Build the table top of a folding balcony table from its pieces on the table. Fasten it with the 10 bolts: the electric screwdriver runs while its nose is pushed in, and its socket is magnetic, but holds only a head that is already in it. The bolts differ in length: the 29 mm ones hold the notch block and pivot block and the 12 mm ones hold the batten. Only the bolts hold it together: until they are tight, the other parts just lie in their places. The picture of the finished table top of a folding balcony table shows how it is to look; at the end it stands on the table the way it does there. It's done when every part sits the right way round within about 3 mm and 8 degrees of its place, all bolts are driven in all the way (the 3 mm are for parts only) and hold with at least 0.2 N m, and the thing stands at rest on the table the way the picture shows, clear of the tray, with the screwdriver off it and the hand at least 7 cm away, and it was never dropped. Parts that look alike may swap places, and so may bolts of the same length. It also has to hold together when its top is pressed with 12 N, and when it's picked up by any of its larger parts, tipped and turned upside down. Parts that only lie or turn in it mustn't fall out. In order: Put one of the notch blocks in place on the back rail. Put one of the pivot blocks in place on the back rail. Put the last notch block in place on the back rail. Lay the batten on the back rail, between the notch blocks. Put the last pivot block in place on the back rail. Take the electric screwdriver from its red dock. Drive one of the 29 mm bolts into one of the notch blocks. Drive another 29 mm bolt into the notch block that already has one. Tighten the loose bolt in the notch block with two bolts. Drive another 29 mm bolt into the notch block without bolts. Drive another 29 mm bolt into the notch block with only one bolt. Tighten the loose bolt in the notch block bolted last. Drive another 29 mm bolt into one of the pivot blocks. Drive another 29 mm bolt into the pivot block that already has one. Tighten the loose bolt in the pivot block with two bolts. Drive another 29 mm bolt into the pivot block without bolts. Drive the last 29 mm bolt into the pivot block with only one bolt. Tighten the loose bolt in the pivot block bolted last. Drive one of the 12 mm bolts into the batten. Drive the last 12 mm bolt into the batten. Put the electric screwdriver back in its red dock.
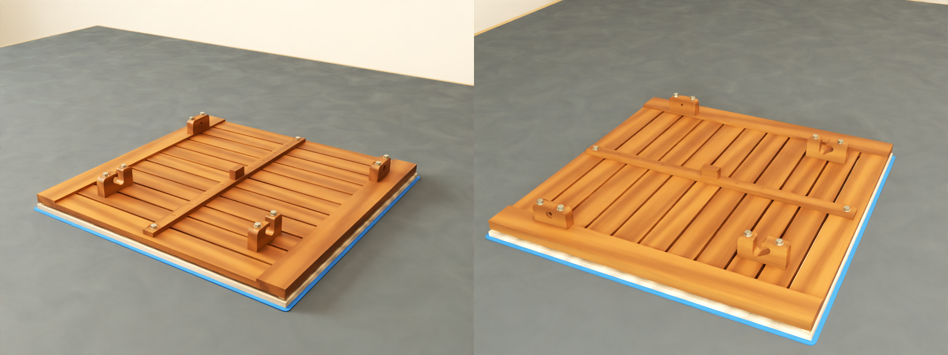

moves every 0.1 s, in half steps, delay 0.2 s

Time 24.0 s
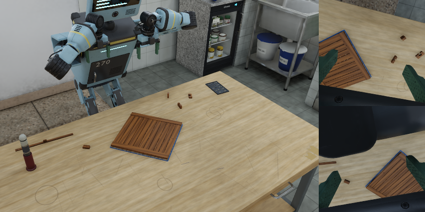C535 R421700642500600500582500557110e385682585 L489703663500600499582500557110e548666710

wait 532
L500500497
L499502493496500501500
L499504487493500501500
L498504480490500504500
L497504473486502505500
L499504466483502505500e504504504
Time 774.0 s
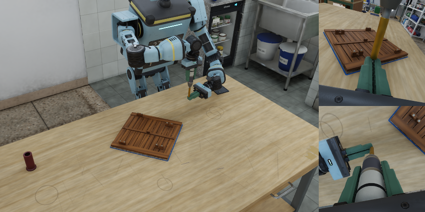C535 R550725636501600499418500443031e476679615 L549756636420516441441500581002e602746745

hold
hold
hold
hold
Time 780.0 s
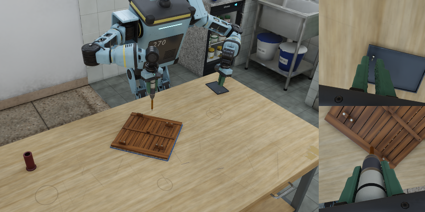C535 R489734613501600499418501443031e411681625 L611775704497600498455501589012e636710778

R399514462 L504534502
R404514465499500501500 L501520501
R417518467
R435526472 L500502500
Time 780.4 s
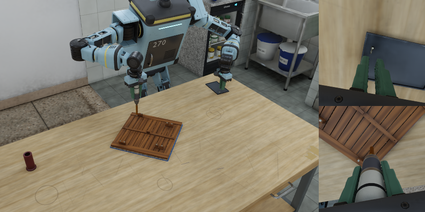C535 R468738604501600499418501443031e396680636 L612782705500600500455500590012e634713778

R460534482
R479534492
R495526497
R500516500
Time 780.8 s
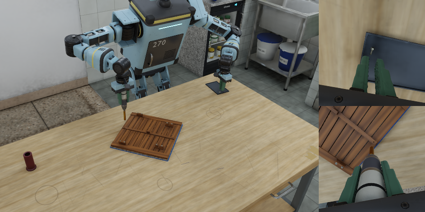C535 R458745600501600499418500443031e392679641 L612783705500600500455500590012e634713778

hold
hold
hold
hold
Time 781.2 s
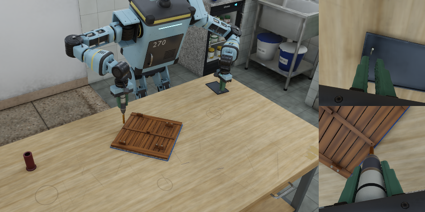C535 R458747600501600499418500443031e392680641 L612783705500600500455500590012e634713778

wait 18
R500502497
R503504495
R505506493
R503506495
R502508496
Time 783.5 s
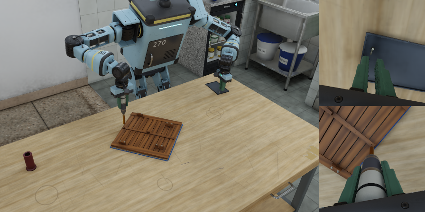C535 R458748599501600499418500443031e393680640 L612783705500600500455500590012e634713778

R501506499
R500504500
R500504500
R500504500
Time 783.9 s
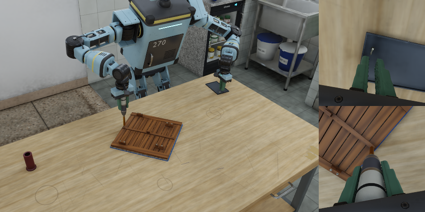C535 R458750598501600499418500443031e393681640 L612783705500600500455500590012e634713778

R501504501
R500504500
hold
R499502499
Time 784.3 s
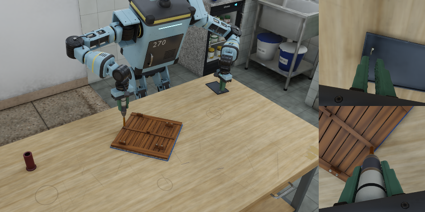C535 R458751598501600499418500443031e393681639 L612783705500600500455500590012e634713778

R500504500
R500504500
R500504500
R500504500
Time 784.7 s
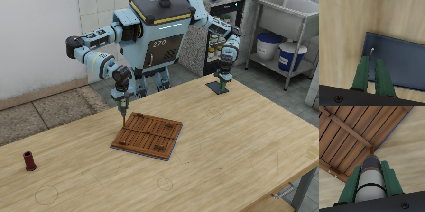C535 R458752598501600499418500443031e393681639 L612783705500600500455500590012e634713778

R500498500
hold
hold
hold
hold
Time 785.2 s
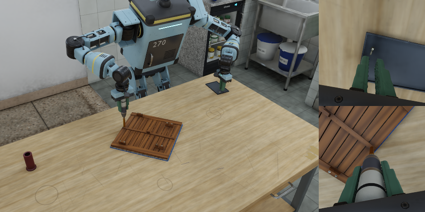C535 R458752598501600499418500443031e393681639 L612783705500600500455500590012e634713778

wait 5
R500500500
R499504501
R499508501
R497510503
hold
R499508501
R499508501
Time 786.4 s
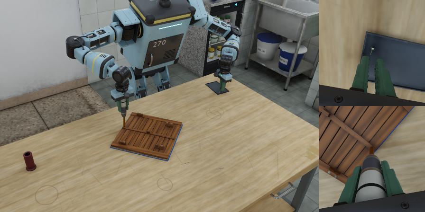C535 R458753598501600498418500443031e393681640 L612783705500600500455500590012e634713778

hold
hold
hold
hold
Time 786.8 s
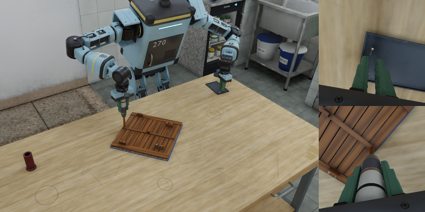C535 R458753598501600498418500443031e393681639 L612783705500600500455500590012e634713778

hold
hold
hold
hold
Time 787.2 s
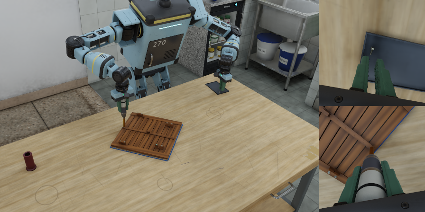C535 R458753598501600498418500443031e393681639 L612783705500600500455500590012e634713778

hold
hold
hold
hold
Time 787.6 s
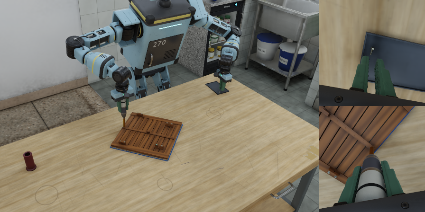C535 R458753598501600498418500443031e393681639 L612783705500600500455500590012e634713778

R499506501
hold
hold
R499508501
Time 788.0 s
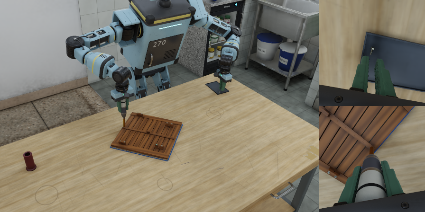C535 R458753598501600498418500443031e393681639 L612783705500600500455500590012e634713778

R500512500
hold
hold
R497508500
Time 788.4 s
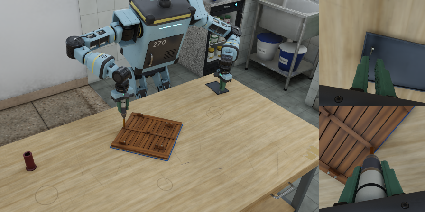C535 R458754598501600499418500443031e394681639 L612783705500600500455500590012e634713778

hold
hold
R499510501
hold
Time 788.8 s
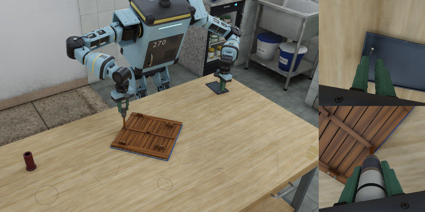C535 R458754598501600499418500443031e394681639 L612783705500600500455500590012e634713778

hold
hold
hold
hold
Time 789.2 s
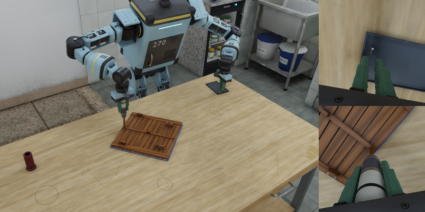C535 R458754598501600498418500443031e394681639 L612783705500600500455500590012e634713778

hold
hold
hold
hold
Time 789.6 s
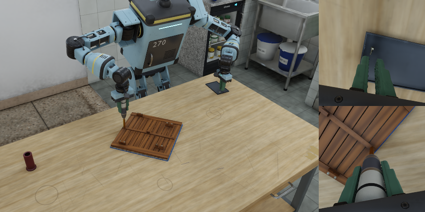C535 R458754598501600498418500443031e394681639 L612783705500600500455500590012e634713778

hold
hold
hold
hold
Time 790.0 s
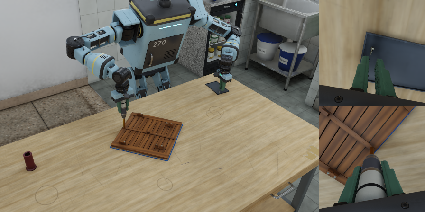C535 R458754598501600498418500442031e394681639 L612783705500600500455500590012e634713778

hold
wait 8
L496502498
L495504497500498500500
L495506497
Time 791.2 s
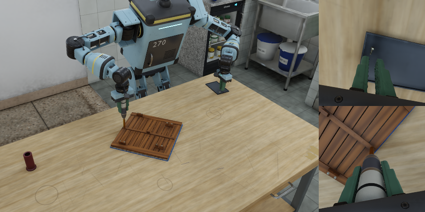C535 R458754598501600498418500443031e394681639 L612783705500600500455500590012e634713778

L496506498
L496506498
L496506498500498500500
L499508499
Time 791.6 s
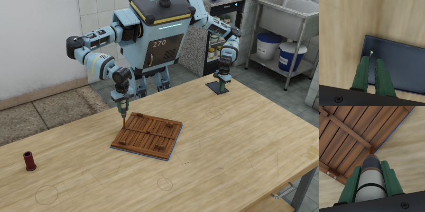C535 R458754598501600498418500443031e394681639 L611784705500600500455500589012e634714777

L500508500
L500506500
L500504500
L500506500
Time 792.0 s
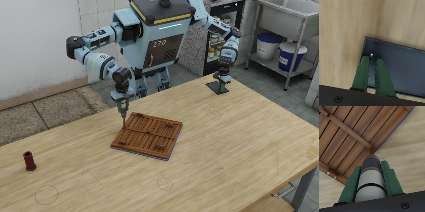C535 R458754598501600498418500443031e394681639 L611785705500600500454500589012e634715777

L499506501
L499506501
L500506500
L500506497
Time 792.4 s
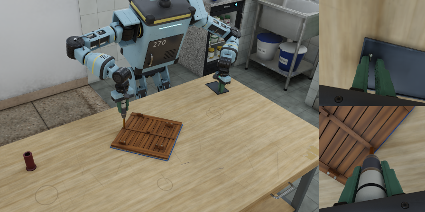C535 R458754598501600498418500443031e394681639 L611787705500600500454500589012e633715777

R500500500500500500500 L500500500
hold
hold
hold
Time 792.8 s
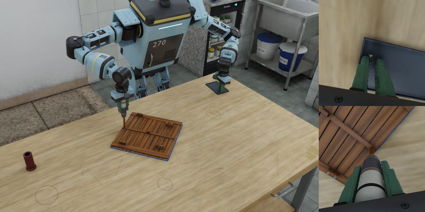C535 R458754598501600498418500443031e393681639 L611787705500600500454500589012e633715777

hold
hold
hold
hold
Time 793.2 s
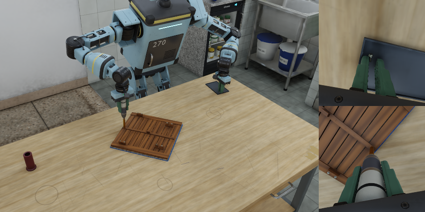C535 R458754598501600498418500443031e393681639 L611787705500600500454500589012e633715777

L499500499500500500488
R500502500 L500500497
R501502499
R501498499
R499494499
R499490499
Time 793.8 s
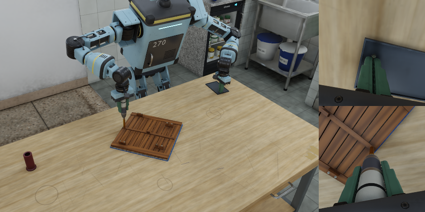C535 R458753598501600499418500443031e394681639 L611787704500600500454500589002e633716777

R500486500
R500488500
R501494501
hold
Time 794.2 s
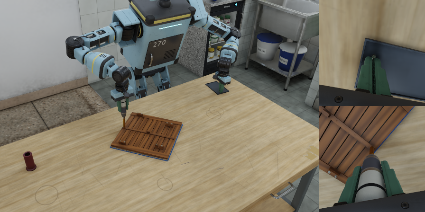C535 R458752598501600498418500443031e393681640 L611787704500600500454500589002e633715777

hold
hold
hold
hold
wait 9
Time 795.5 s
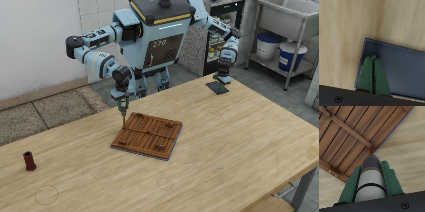C535 R458751598501600498418500443031e393681640 L611787704500600500454500589002e633716777

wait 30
R500496500 L500498500
R500488500 L500486500
R501476501 L499472496499500501500
R510462505 L487460485495500507500
R523452511 L472456472489498515500
R547452520 L453458451481496527500
